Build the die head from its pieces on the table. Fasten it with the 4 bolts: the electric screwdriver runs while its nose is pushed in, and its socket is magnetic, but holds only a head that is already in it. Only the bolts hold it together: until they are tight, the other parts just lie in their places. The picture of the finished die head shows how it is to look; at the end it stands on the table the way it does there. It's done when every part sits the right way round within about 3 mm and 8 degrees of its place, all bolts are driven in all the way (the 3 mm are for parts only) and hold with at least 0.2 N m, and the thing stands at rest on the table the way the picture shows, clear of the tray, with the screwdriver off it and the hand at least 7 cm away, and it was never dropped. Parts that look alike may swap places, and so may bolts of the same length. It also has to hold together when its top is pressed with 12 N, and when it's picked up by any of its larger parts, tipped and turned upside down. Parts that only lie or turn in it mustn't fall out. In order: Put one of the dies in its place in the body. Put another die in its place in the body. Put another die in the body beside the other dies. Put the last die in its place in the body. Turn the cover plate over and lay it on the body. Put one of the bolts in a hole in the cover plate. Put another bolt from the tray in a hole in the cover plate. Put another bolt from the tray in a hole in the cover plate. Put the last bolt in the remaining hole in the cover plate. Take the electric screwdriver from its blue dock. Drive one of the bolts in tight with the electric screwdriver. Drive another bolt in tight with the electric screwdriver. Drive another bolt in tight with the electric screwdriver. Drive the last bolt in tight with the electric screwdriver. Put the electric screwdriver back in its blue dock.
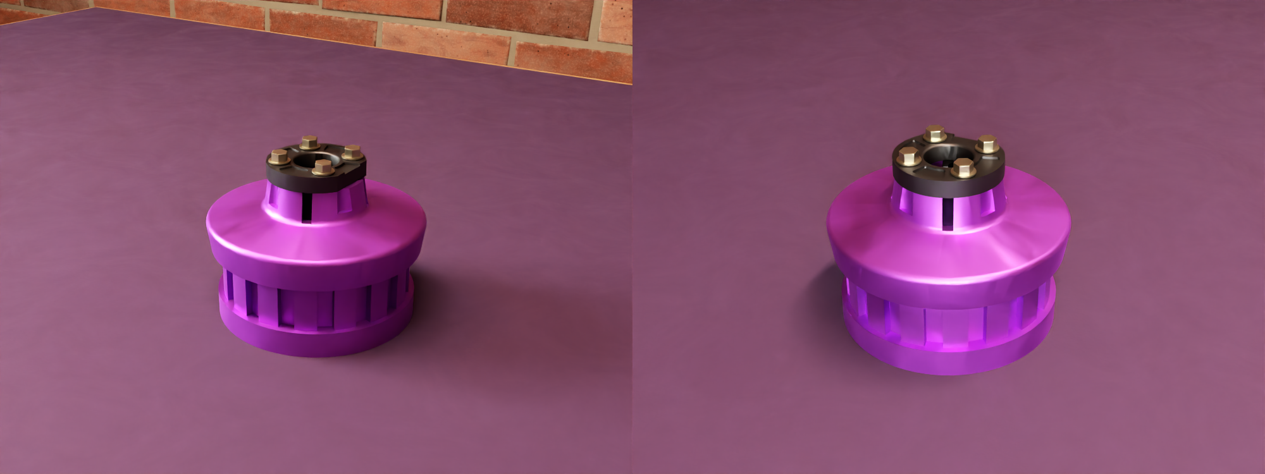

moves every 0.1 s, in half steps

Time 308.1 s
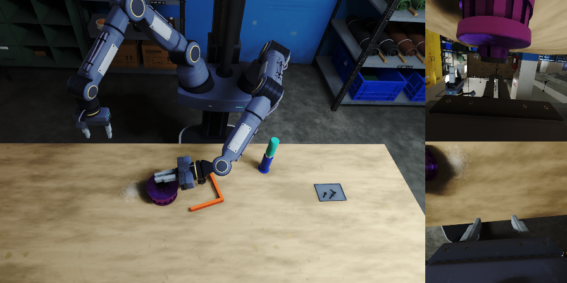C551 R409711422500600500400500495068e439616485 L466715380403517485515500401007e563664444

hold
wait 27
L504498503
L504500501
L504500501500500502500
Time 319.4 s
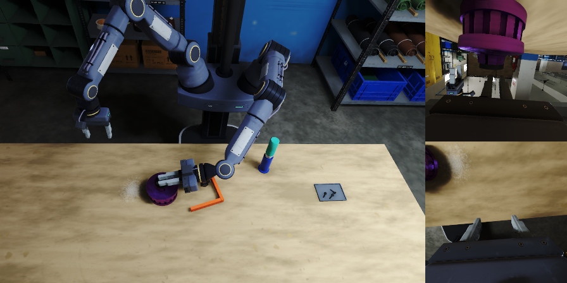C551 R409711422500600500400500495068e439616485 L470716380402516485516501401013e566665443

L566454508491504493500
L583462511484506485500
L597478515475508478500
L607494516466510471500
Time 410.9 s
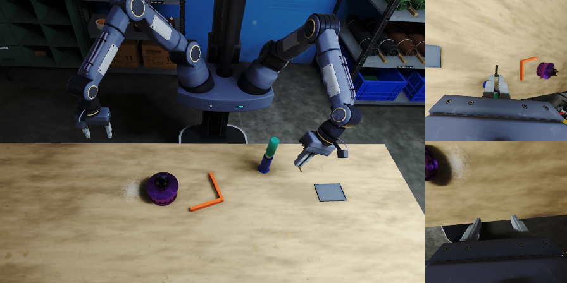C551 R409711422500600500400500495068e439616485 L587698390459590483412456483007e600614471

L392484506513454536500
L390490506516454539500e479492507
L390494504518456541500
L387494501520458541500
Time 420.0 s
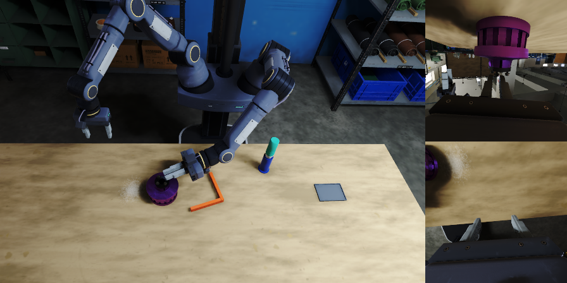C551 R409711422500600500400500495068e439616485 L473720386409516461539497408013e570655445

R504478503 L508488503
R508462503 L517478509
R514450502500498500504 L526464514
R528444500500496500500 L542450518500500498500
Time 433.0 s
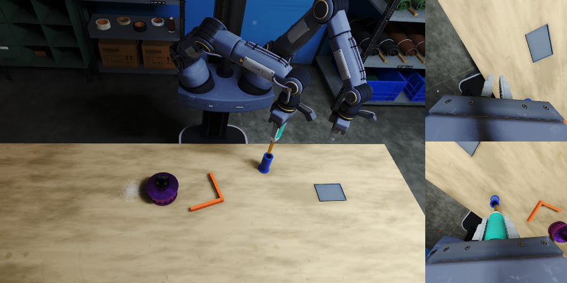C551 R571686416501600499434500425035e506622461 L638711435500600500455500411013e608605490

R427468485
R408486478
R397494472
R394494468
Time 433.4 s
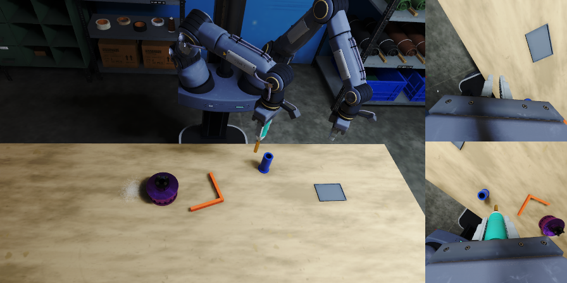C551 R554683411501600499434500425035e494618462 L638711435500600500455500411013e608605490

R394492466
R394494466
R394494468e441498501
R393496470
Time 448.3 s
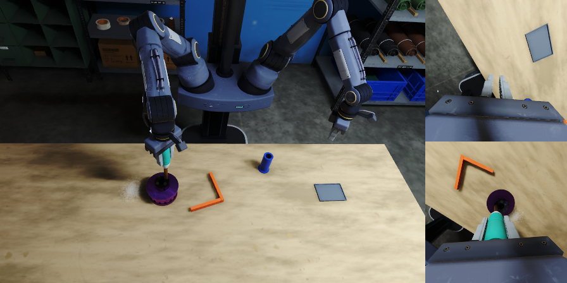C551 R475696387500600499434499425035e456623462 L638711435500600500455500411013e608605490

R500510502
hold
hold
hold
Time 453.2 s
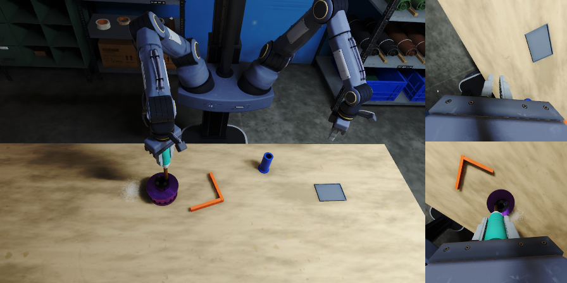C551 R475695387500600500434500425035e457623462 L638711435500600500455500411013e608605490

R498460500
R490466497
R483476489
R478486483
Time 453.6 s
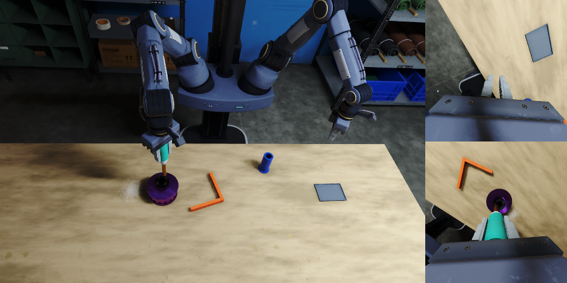C551 R473689386500600500434500425035e457622462 L638711435500600500455500411013e608605490

R477498478
R477506478
R480510483
R487510490
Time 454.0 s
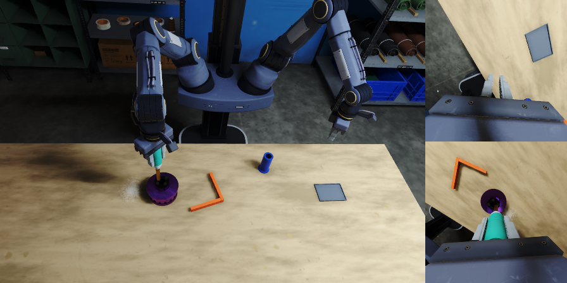C551 R469690381500600500434500425035e457626459 L638711435500600500455500411013e608605490

R495510495
R498508500
R500508502
R500504502
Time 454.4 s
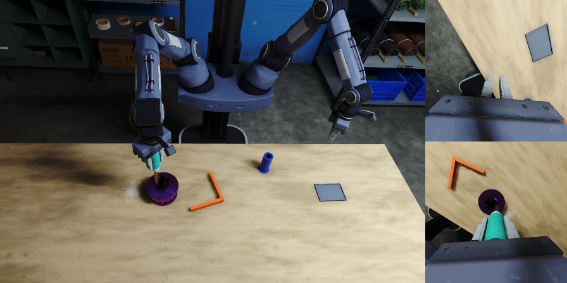C551 R468692380500600500434500425035e457627458 L638711435500600500455500411013e608605490

R500504502
R500502502
hold
R500500502
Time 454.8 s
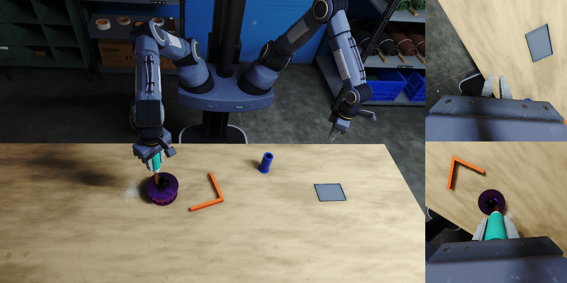C551 R468693380500600500434500425035e457628458 L638711435500600500455500411013e608605490

hold
R498500502
hold
R499500504
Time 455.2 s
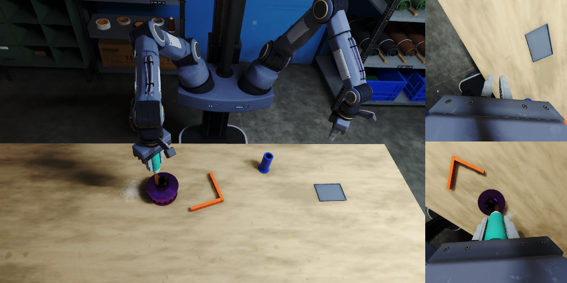C551 R468694380500600500434500425035e457628457 L638711435500600500455500411013e608605490

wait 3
R500500502
hold
R500502502
hold
R499504504
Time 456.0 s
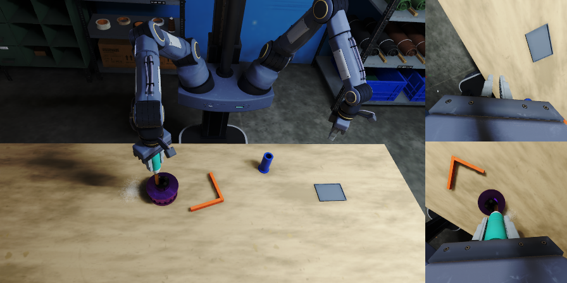C551 R468694380500600500434500425035e457628458 L638711435500600500455500411013e608605490

hold
R500506502
R500508502
R500508502
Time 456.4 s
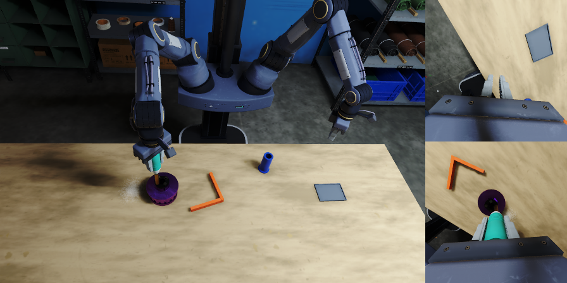C551 R468695380500600500434500425035e457628458 L638711435500600500455500411013e608605490

R500508502
hold
R498510502
hold
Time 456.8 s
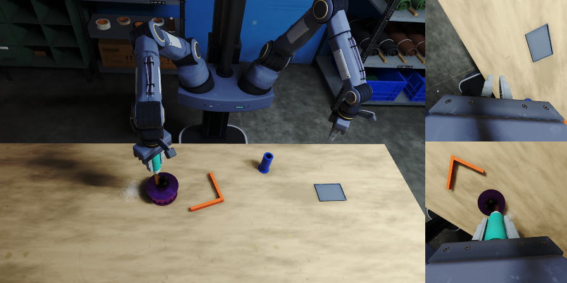C551 R468695380500600500434500425035e457628457 L638711435500600500455500411013e608605490

R499508504
hold
hold
hold
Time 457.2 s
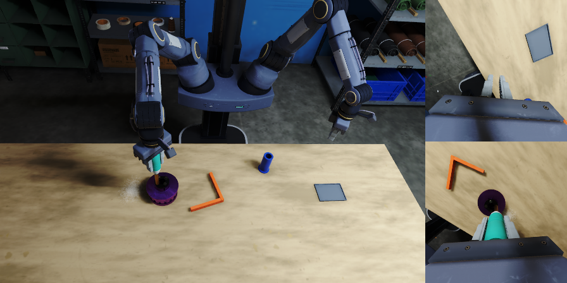C551 R468695380500600499434499425035e457628458 L638711435500600500455500411013e608605490

R500508502
hold
R500508502
R500508502
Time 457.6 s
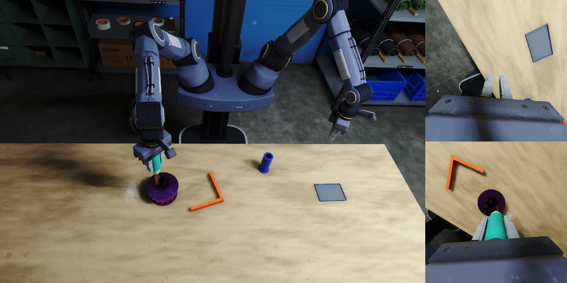C551 R468696380500600499434499425035e457628458 L638711435500600500455500411013e608605490

R500510502
hold
hold
hold
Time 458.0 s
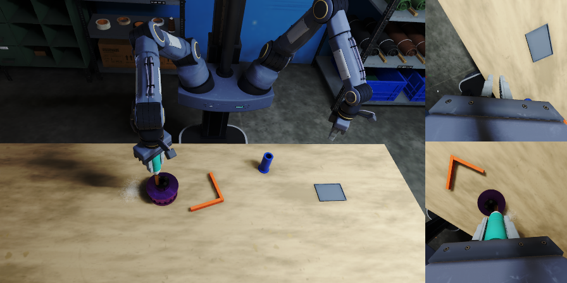C551 R468696380500600500434500425035e457628457 L638711435500600500455500411013e608605490

R499508504
hold
R499508504
R500508502
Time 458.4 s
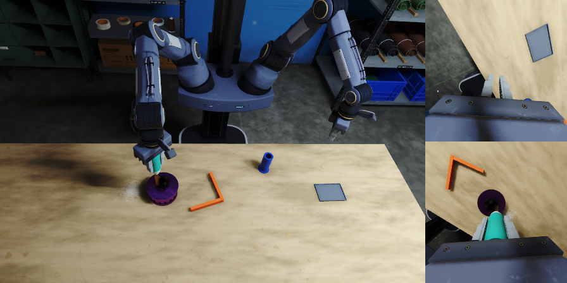C551 R468696380500600499434499425035e456628458 L638711435500600500455500411013e608605490

hold
R500508502
hold
R500510502
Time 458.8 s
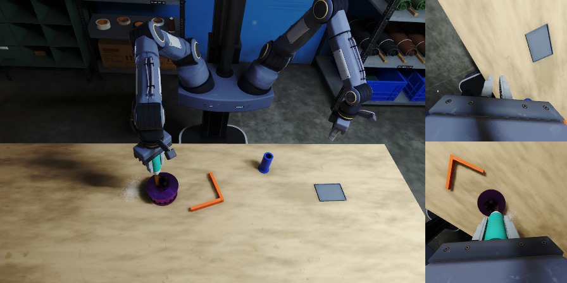C551 R468696380500600500434499425035e457628457 L638711435500600500455500411013e608605490

hold
hold
hold
hold
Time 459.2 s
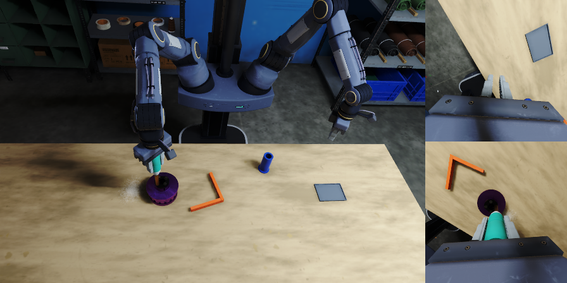C551 R468697380500600500434500425035e457628457 L638711435500600500455500411013e608605490

R500508502
hold
R502508502
hold
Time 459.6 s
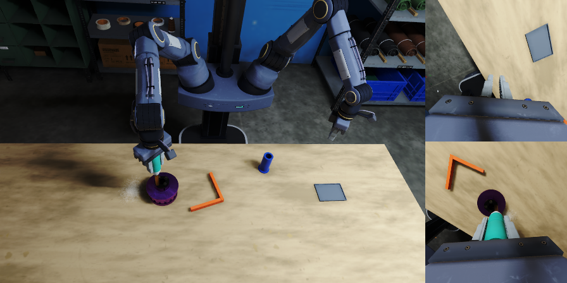C551 R468697380500600500434500425035e457628457 L638711435500600500455500411013e608605490

hold
hold
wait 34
R500506502
R500502502
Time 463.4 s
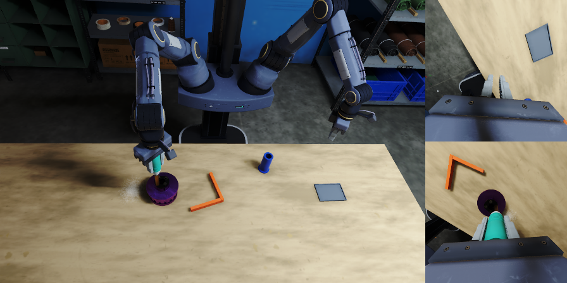C551 R468697380500600500434499425035e457628457 L638711435500600500455500411013e608605490

R498494502
R497486504
R497476504
R499462504
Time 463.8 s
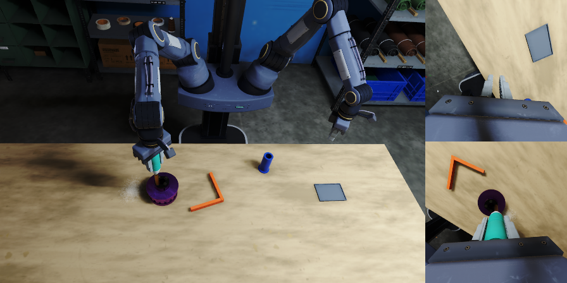C551 R468694380500600500434500425035e457628458 L638711435500600500455500411013e608605490

R499458508
R500468514
R501482522
R502494527
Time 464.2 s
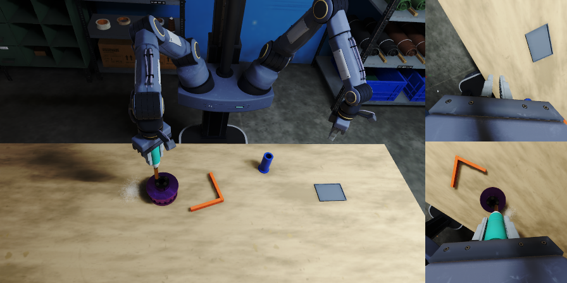C551 R468689383500600500434500425035e457625460 L638711435500600500455500411013e608605490

R500504528
R498508524
R499510518
R500508510
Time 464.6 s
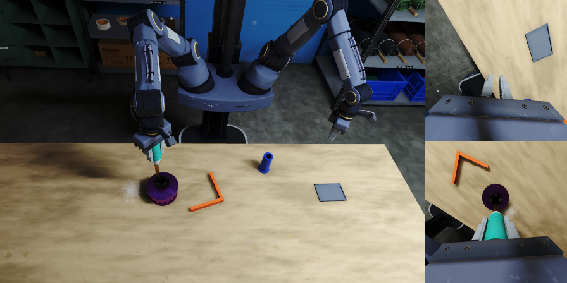C551 R468691387500600500434500425035e455622464 L638711435500600500455500411013e608605490

R501508504
R502506502
R502506502
R501504504
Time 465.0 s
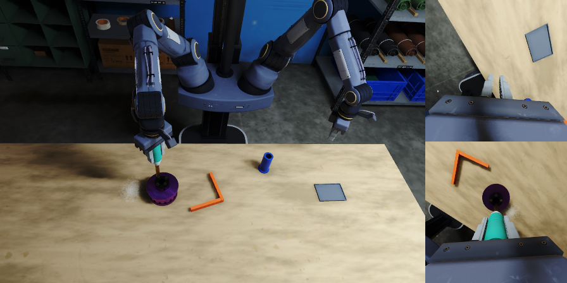C551 R468693387500600500434500425035e455622464 L638711435500600500455500411013e608605490

R499504504
R499502504
R500502502
R500504502
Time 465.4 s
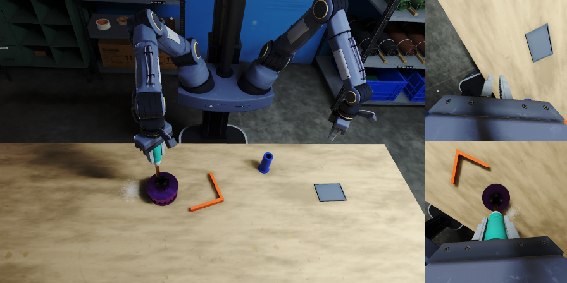C551 R468693387500600499434500425035e454622464 L638711435500600500455500411013e608605490

hold
R500504502
R500504502
hold
R502504502
R502506502
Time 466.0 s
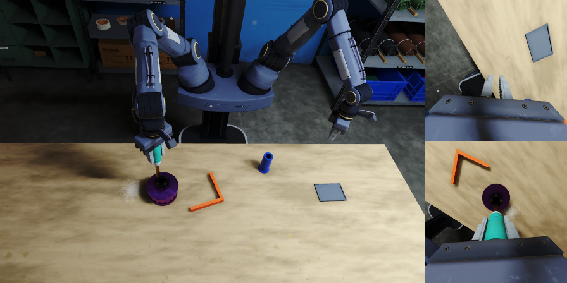C551 R468693387500600500434499425035e455622464 L638711435500600500455500411013e608605490

hold
R500506502
R500508502
hold
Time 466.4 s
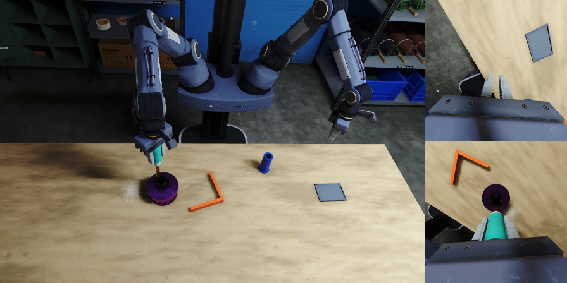C551 R468694387500600499434499425035e455622464 L638711435500600500455500411013e608605490

R500508502
hold
R500504502
R500506502
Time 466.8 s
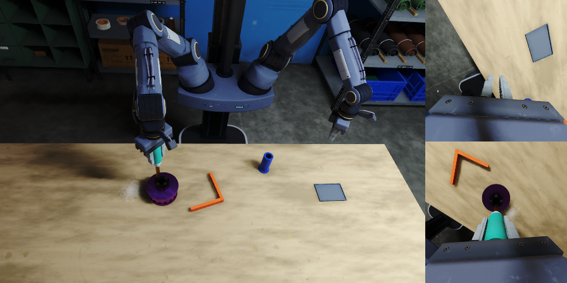C551 R468695387500600500434499425035e455622463 L638711435500600500455500411013e608605490

R497508504
R497508504
R497508504
hold
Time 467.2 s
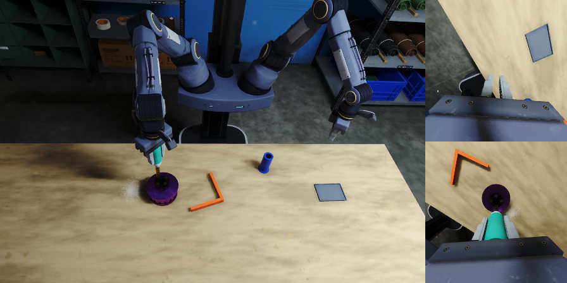C551 R468695387500600499434499425035e454622464 L638711435500600500455500411013e608605490

R497508504
R497508504
R499510504
hold
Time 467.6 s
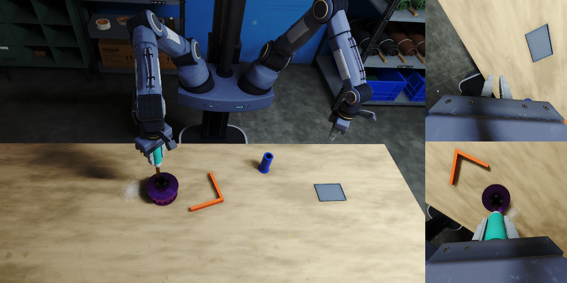C551 R468696387500600499434499425035e454622464 L638711435500600500455500411013e608605490

hold
R500508502
hold
hold
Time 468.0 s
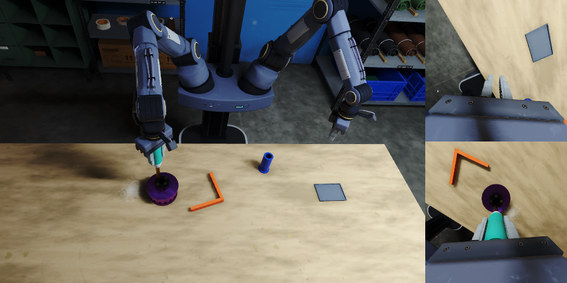C551 R468696387500600499434499425035e454623463 L638711435500600500455500411013e608605490

R498508502
hold
hold
R499508504
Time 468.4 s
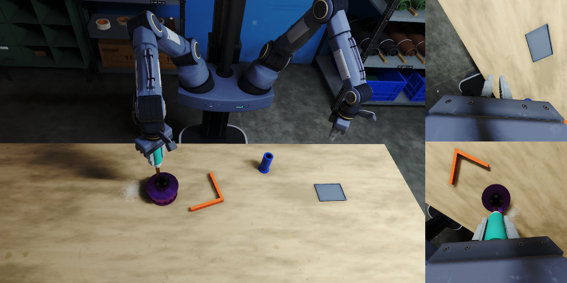C551 R468696387500600499434500425035e454623463 L638711435500600500455500411013e608605490

hold
R500508502
hold
hold
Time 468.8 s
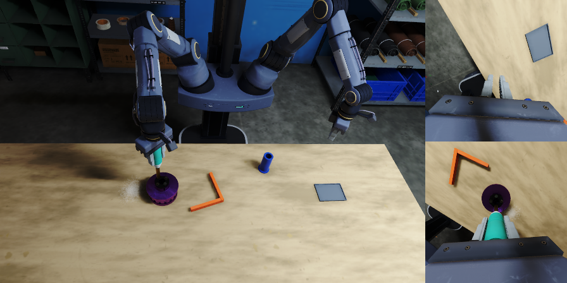C551 R468696387500600500434499425035e454623463 L638711435500600500455500411013e608605490

hold
R500508502
hold
R500508502
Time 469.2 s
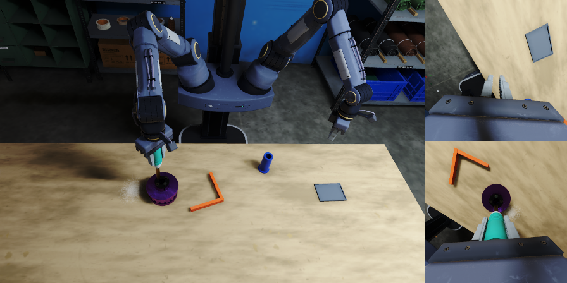C551 R468697387500600500434499425035e454623463 L638711435500600500455500411013e608605490

R500508502
hold
R500508502
R499508504
